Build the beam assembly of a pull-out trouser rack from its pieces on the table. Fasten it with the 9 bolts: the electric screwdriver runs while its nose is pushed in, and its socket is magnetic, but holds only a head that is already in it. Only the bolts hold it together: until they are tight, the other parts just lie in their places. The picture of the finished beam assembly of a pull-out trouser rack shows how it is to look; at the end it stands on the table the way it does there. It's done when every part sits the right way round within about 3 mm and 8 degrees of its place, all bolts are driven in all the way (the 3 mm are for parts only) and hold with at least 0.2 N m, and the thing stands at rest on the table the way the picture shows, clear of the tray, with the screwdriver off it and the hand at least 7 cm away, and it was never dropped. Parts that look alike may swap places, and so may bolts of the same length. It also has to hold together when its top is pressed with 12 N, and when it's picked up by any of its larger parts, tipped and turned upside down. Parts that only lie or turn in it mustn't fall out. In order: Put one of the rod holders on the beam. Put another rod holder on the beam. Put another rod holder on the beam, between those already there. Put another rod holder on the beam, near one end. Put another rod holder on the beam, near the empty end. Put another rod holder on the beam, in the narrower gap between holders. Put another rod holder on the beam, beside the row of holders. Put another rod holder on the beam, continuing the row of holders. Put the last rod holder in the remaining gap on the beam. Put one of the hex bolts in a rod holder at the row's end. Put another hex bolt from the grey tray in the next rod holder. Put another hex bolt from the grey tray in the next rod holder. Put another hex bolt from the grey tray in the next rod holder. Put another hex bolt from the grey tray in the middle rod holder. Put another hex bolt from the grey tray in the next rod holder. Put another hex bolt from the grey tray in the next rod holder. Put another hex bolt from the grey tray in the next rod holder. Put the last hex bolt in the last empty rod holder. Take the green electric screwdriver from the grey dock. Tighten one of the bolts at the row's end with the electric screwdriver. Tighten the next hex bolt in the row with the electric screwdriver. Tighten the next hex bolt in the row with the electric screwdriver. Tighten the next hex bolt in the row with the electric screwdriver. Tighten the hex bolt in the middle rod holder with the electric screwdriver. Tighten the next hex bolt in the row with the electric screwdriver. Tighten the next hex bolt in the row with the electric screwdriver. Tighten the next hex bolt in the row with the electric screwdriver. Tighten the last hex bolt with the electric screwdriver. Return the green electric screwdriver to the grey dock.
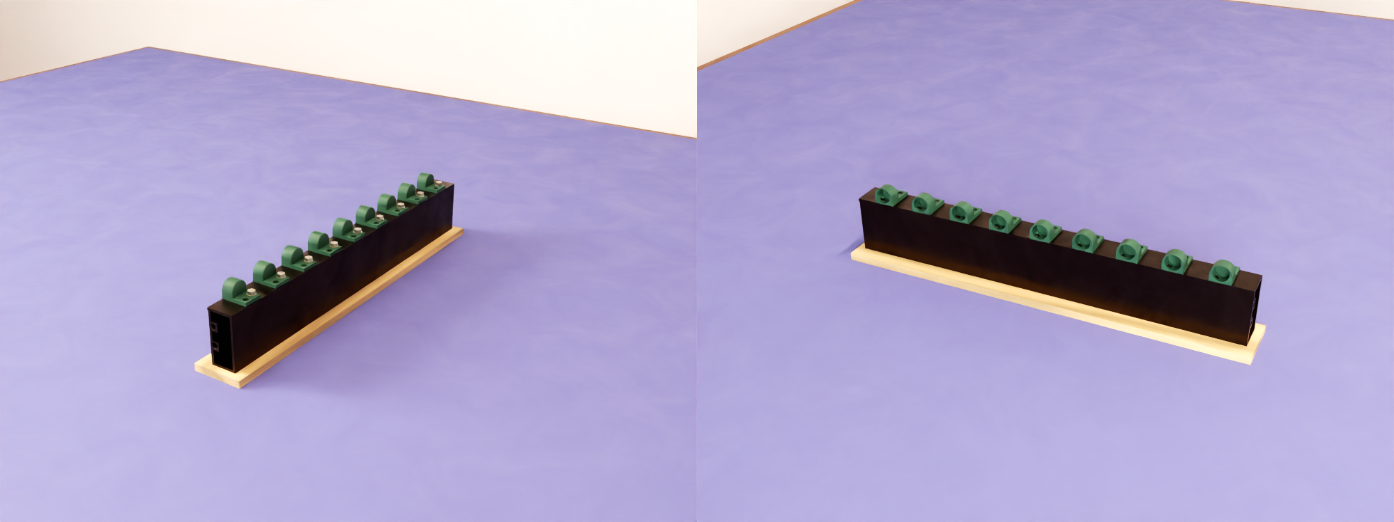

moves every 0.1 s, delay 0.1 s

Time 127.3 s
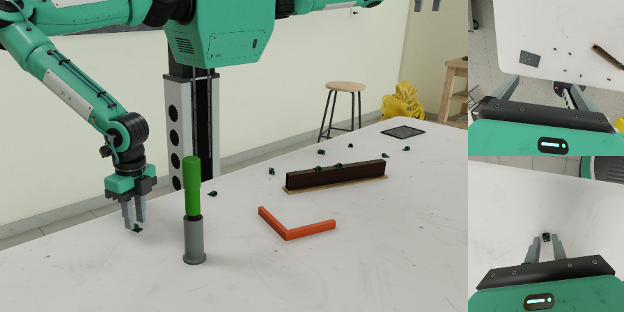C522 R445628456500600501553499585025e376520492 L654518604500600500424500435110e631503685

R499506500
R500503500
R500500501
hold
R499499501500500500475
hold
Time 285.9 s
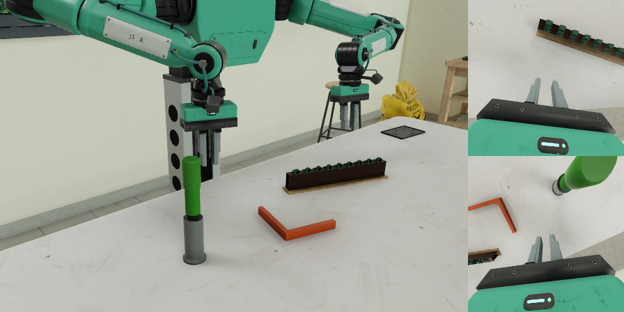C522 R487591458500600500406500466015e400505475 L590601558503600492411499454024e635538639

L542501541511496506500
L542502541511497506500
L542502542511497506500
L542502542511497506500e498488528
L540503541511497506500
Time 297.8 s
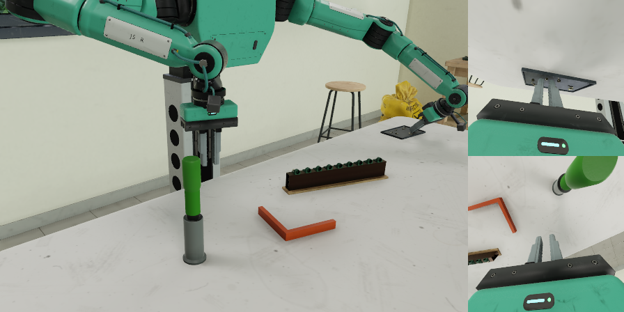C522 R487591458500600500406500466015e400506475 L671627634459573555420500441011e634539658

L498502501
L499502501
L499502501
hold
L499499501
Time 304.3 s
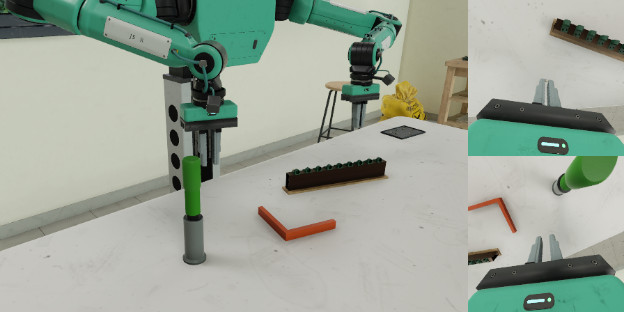C522 R487591458500600500406500466015e400505475 L594601559502600491411498455006e636536648

L460502463489503495500
L460503462488503495500
L459504463488502495500e487518455
L458504464488503495500
L459504464488503495500
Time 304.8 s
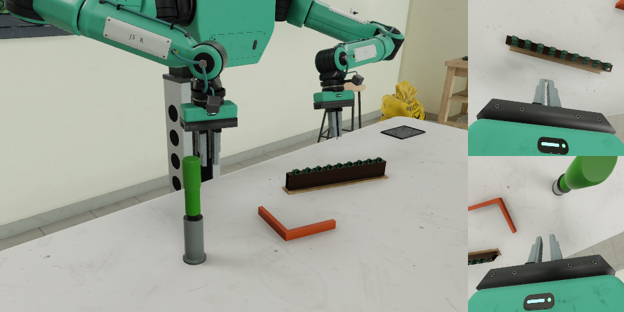C522 R487591458500600500406500466015e400506475 L570603537511594468408498461006e629547621

L460506463488503495500
L461510463488502495500e474520461
L464514465488502496500
L470517470490502497500
L478518477492502497500e480516481
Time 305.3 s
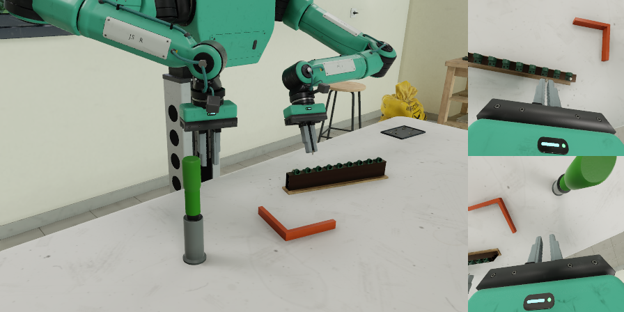C522 R487591458500600500406500466015e400506475 L552609519516586451407497464006e618555604

L487515487495502498500
L494511494
L499505499
hold
hold
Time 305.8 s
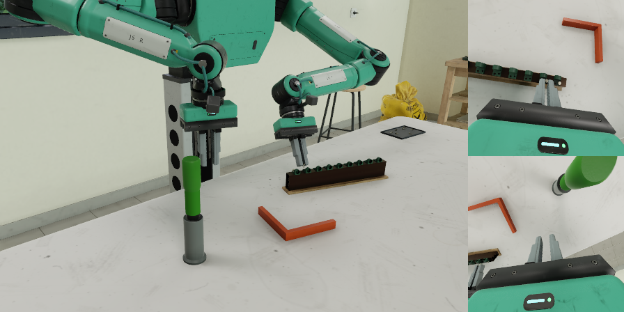C522 R487591458500600500406500466015e400506475 L547614513517582446406497467006e612561599

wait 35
L501500501
L501501501
L502502501
hold
L501501501
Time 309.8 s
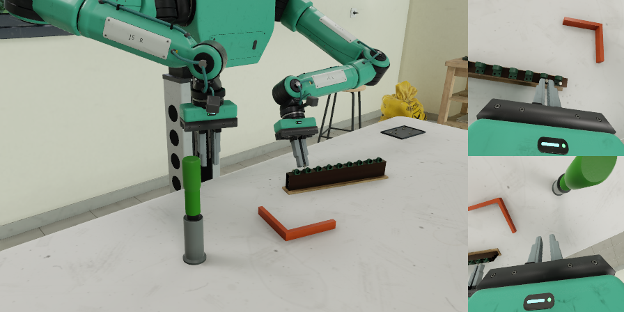C522 R487591458500600500406500466015e400506475 L548615513517582446406497466006e612561599

L500502501
L500503502
L500502502
L500499501
hold
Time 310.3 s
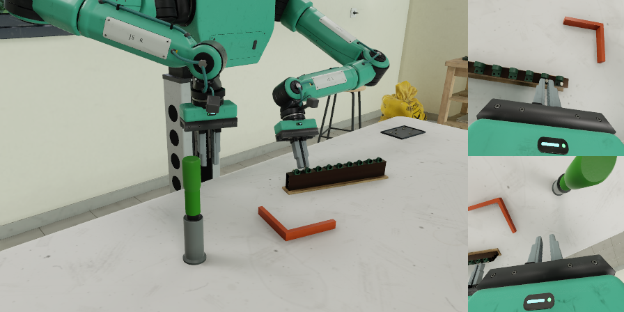C522 R487591458500600500406500466015e400506475 L548616513517582445406497467006e612562600

L500499501
hold
hold
hold
hold
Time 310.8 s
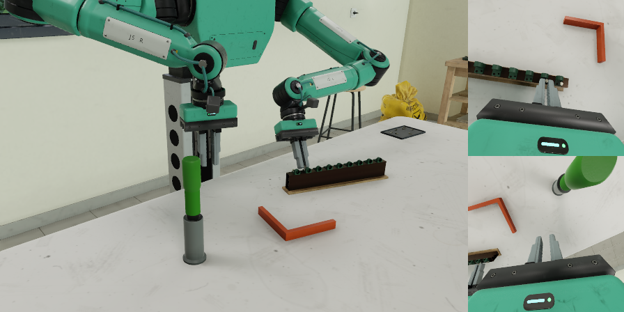C522 R487591458500600500406500466015e400506475 L548616513517582446406497466006e612562600

hold
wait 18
L500498502
hold
L500499501
L500501501
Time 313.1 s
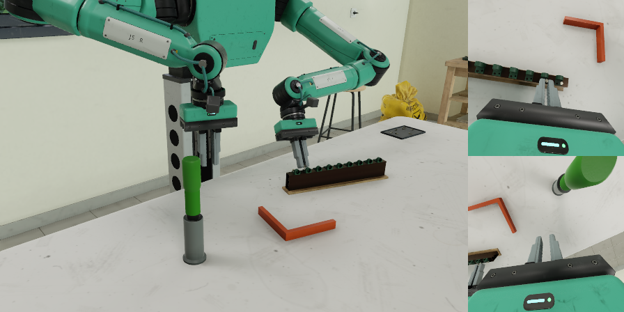C522 R487591458500600500406500466015e400506475 L548616513517582446406497467006e612561600

L500502501
L500502502
L500501502
hold
hold
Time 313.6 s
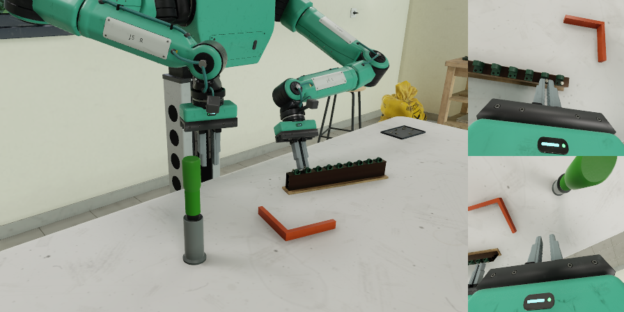C522 R487591458500600500406500466015e400506475 L548617513517582446406497467006e611562600

hold
hold
L500499501
hold
hold
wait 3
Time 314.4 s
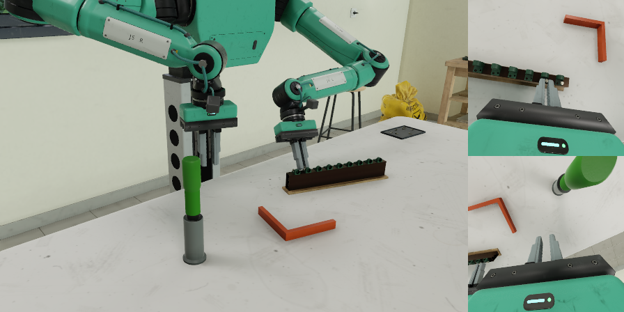C522 R487591458500600500406500466015e400506475 L548617513517582446406497466006e611562600

hold
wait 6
L500499501499500500515
L500499501499500500506
hold
hold
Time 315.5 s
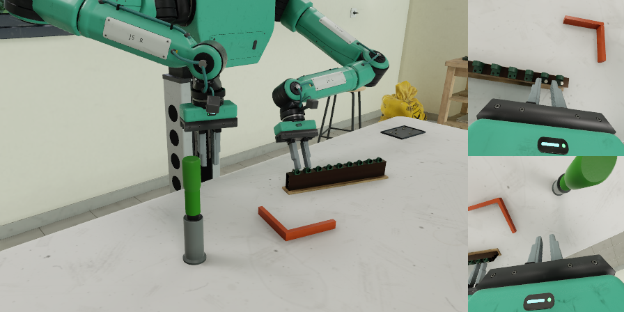C522 R487591458500600500406500466015e400506475 L548617513517582445406497467012e611562600

hold
hold
hold
hold
hold
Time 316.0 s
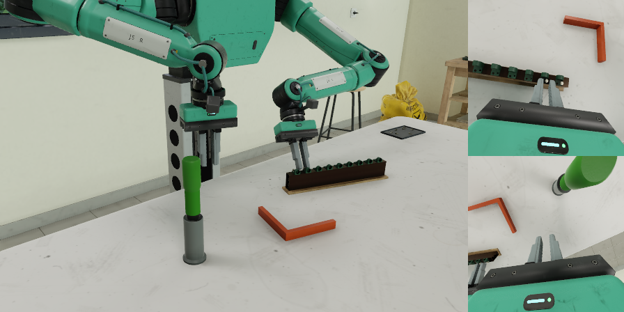C522 R487591458500600500406500466015e400506475 L548617513517582445406497467012e611562600

hold
hold
hold
hold
hold
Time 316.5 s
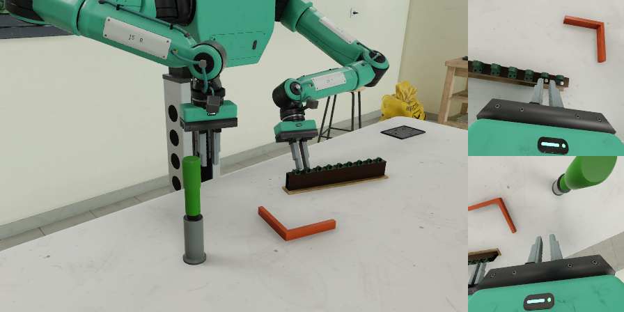C522 R487591458500600500406500466015e400506475 L548617513517582445406497467012e611562600

hold
hold
hold
hold
hold
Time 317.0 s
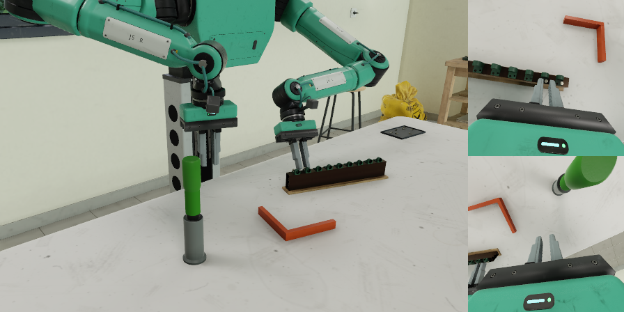C522 R487591458500600500406500466015e400506475 L548617513517582445406497467012e611562600

hold
hold
hold
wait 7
L500496502
L500490502
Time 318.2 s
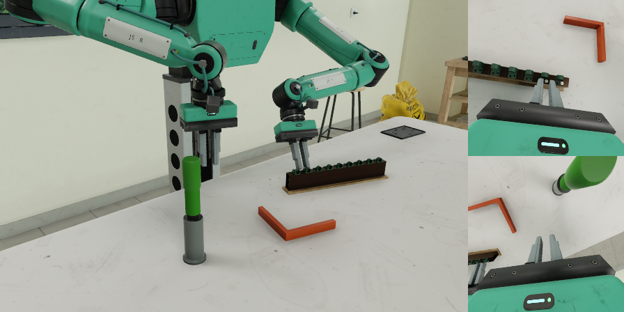C522 R487591458500600500406500466015e400506475 L548617513517582445406497467012e611562600

L504483505502501501500
L511477513506505502500
L521476524511509503500e527470516
L530480534514512504500
L536485540516514504512
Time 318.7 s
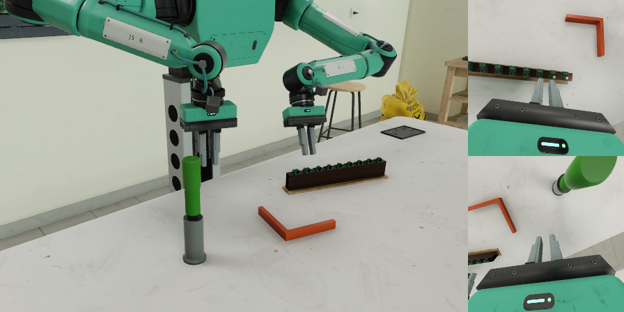C522 R487591458500600500406500466015e400506475 L554607520510588453403498475012e618555603

L538490542516515503500
L539493541515515502500e524469538
L539495542513515501500
L539496543512516500500
L539496544511516499500
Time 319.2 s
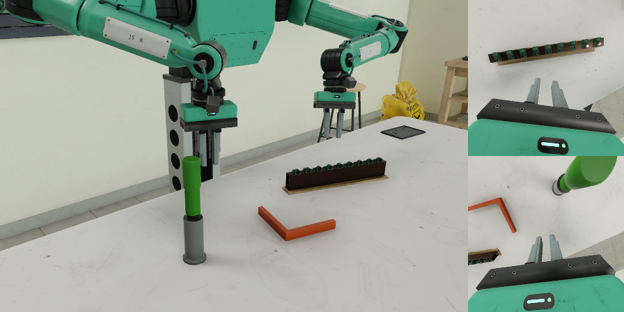C522 R487591458500600500406500466015e400506475 L574603541497597477400497501024e632539624

L539496543510516498500e510478540
L538498543509516498500
L537499543508515498500
L538500543507515498500
L538499542506515498500
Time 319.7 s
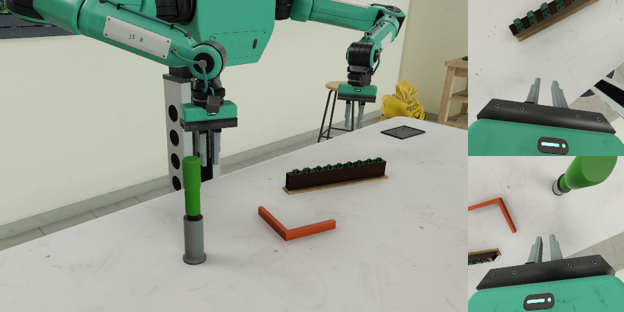C522 R487591458500600500406500466015e400505475 L594602563496600493404498529024e637529646

L539499543506516497500e499485539
L538500543506516496500
L538501543506516496500
L537502543506515496500
L537502543506515495500
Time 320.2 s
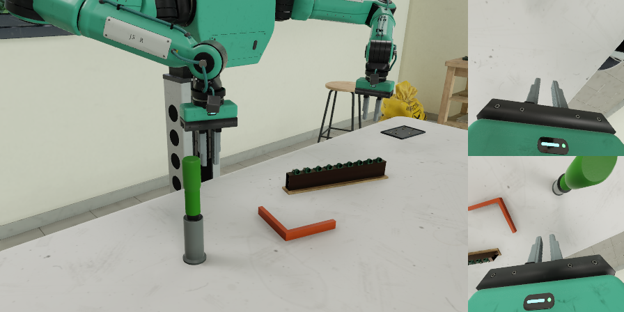C522 R487591458500600500406500466015e400506475 L616603587502600505418498557024e635521672

L537503543506516494500
L539504544507516494500
L539505544507516493500e489492528
L539505542507515491500
L538506542507516490500
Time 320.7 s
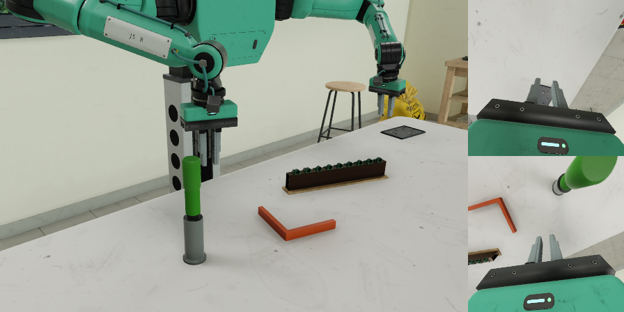C522 R487590458500600500406500466015e400505475 L635605608514598513435499576024e630519686

L537508543508516488500
L537509543508516486500
L536512541507515485500
L535516540507515483500
L534520539507515481500
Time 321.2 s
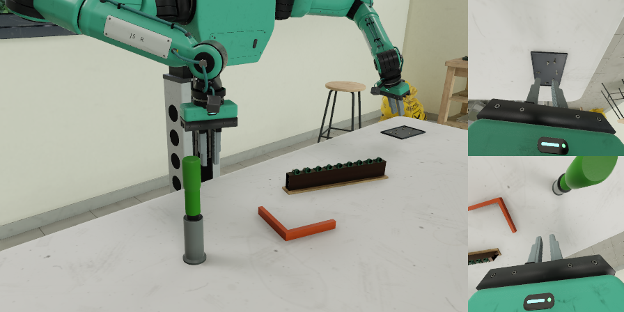C522 R487591458500600500406500466015e400505475 L655610629541589518459500591024e623516699

L530523535506513482500
L523525526504510485500
L515523517502506489500
L507518509501503494500
L502510503
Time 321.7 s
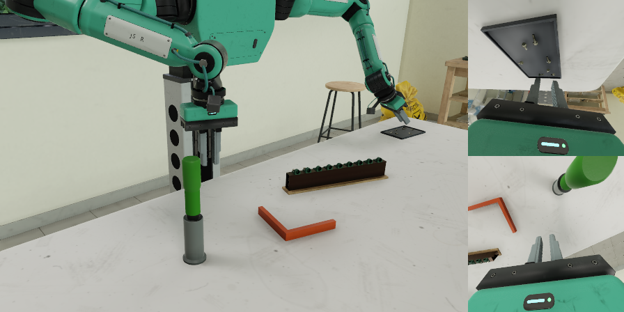C522 R487591458500600500406500466015e400505475 L668622644565574516476500597024e621518703

L500504500
hold
hold
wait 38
L499500501500501499487
hold
